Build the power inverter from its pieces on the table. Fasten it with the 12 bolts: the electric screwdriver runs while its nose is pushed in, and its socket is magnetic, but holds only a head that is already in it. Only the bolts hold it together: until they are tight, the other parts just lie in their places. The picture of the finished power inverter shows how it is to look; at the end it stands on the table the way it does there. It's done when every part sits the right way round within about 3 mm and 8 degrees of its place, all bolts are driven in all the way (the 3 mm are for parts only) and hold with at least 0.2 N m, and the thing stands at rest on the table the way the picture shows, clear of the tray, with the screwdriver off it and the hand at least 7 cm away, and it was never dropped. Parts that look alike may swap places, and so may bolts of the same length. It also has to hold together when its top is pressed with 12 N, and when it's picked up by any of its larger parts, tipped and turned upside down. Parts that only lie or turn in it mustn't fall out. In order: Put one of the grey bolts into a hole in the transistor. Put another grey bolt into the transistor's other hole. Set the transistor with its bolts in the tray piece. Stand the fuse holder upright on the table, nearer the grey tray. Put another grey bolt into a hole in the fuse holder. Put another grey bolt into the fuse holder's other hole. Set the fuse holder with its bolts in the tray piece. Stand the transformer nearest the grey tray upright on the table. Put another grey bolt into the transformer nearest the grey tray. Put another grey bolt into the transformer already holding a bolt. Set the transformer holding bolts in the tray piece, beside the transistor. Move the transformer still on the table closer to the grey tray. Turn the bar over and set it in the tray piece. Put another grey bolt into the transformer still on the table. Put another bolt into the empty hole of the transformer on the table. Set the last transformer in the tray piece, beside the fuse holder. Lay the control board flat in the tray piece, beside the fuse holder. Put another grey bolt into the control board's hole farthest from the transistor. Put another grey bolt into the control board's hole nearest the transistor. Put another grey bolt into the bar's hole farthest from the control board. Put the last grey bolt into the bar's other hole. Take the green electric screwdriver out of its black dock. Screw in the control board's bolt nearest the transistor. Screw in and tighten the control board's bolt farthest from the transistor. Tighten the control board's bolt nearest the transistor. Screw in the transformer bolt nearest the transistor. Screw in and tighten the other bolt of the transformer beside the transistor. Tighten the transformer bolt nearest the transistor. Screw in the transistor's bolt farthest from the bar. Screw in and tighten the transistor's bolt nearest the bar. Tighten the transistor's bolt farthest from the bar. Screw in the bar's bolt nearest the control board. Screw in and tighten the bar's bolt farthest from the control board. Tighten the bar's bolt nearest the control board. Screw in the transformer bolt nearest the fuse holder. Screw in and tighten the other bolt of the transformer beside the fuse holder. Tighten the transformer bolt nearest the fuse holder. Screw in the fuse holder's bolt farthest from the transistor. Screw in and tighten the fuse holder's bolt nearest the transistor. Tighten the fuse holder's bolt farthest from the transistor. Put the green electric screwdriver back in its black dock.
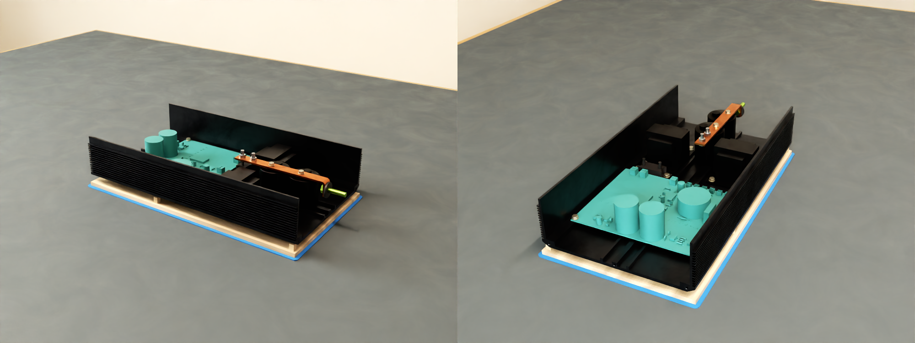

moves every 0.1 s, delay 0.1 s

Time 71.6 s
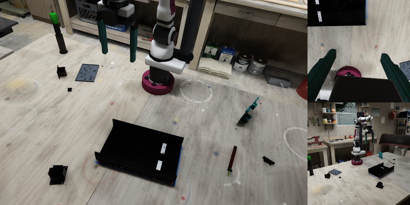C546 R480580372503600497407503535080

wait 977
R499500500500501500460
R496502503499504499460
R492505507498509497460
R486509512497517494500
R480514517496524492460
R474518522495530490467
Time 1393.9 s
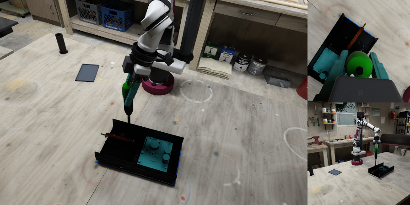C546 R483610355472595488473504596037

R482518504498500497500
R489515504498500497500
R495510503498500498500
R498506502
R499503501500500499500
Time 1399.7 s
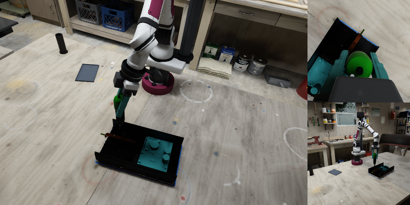C546 R479621355470595489473503596037

hold
hold
hold
hold
hold
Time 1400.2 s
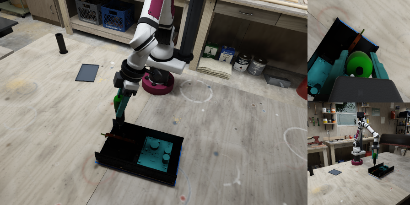C546 R479621355470595489473503596037

hold
R500503500
hold
R500503500
R501503500
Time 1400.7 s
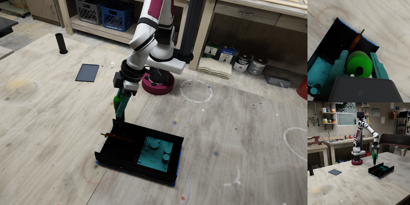C546 R478622355470595489473503596037

hold
hold
R500503500
hold
hold
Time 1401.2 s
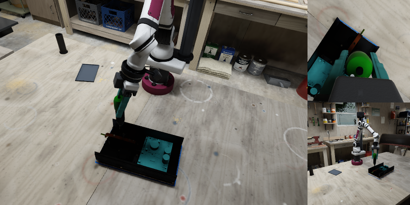C546 R478622355470595489473503596037

hold
R500503500
hold
hold
R500503500500500500500
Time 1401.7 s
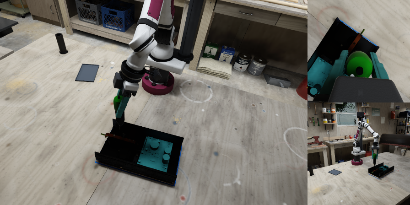C546 R478622355470595489473503596037

hold
hold
R500503500
hold
hold
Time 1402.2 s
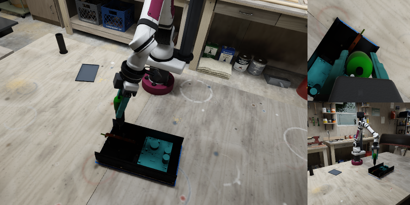C546 R479622355470595489473503596037

hold
hold
hold
hold
hold
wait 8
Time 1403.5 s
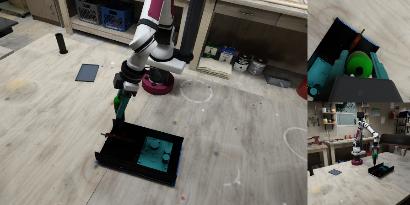C546 R479622355470595489473503596037

hold
hold
hold
hold
hold
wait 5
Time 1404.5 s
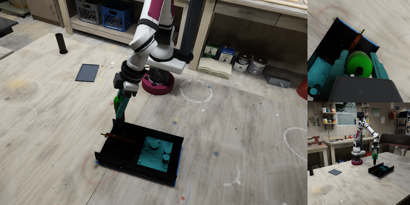C546 R479622355470595489473503596037

hold
hold
hold
hold
hold
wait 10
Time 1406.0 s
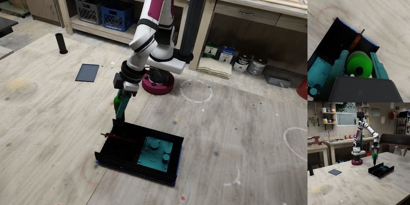C546 R479622355470595489473503596037

hold
hold
hold
hold
hold
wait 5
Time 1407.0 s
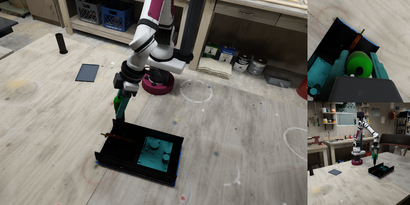C546 R479622355470595489473503596037

hold
hold
hold
hold
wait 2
R500501500
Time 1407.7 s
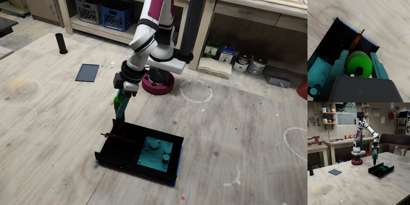C546 R479622355470595489473503596037

R500499500
R500496500
R501492502
R501487505
R502486509
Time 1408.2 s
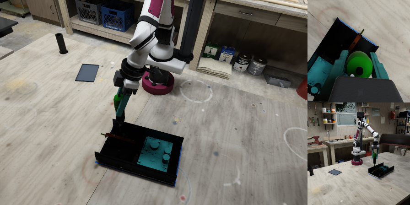C546 R479619356470595489473503596037

R502492510
R502499510
R502504507
R501506503
R500504501
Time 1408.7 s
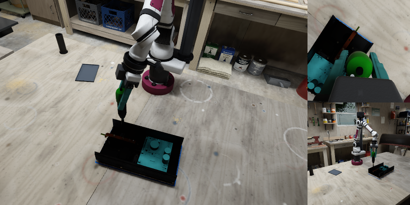C546 R480619360470595489473503596037

hold
R500500500
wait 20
R500500500
R501501500
R501501500
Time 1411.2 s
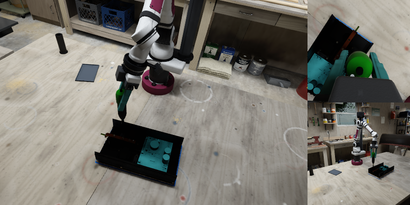C546 R480620360470595489473503596037

R500501501
R500501501
R500502500
R500502500
R500502500
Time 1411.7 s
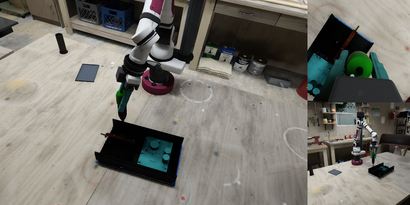C546 R480621360470595489473503596037

R500503501
hold
R500502500
hold
hold
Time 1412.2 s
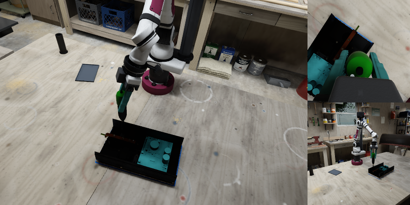C546 R480621360470595489473503596037

R500502501
R500503501
R500504500
R500504500
hold
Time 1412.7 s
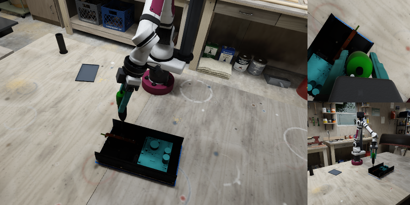C546 R480622360470595488473503596037

R500503500
hold
hold
hold
hold
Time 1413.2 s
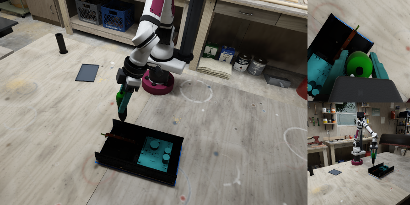C546 R480622360470595489473503596037

hold
hold
hold
hold
hold
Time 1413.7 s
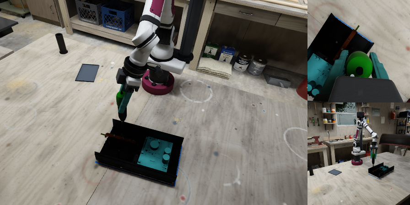C546 R480622360470595489473503596037

hold
hold
hold
hold
hold
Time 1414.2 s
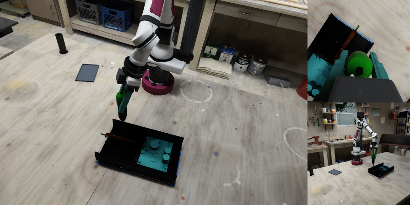C546 R480622360470595489473503596037

hold
hold
hold
hold
hold
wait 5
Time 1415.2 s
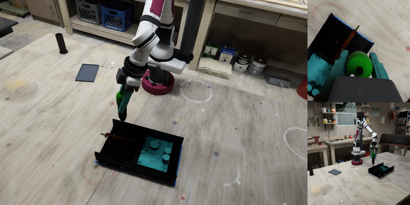C546 R480622360470595489473503596037

hold
hold
hold
hold
hold
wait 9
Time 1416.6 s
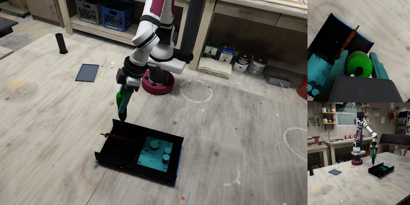C546 R480622360470595489473503596037

R500500500
R500496500
R500491500
R502482498
R507470496
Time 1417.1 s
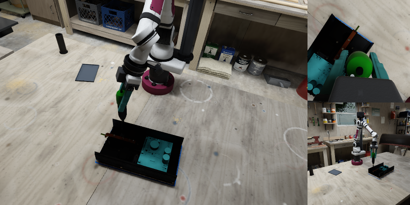C546 R480618359471595489473503596037

R512462491
R518458486
R523460482
R527469479
R524480481
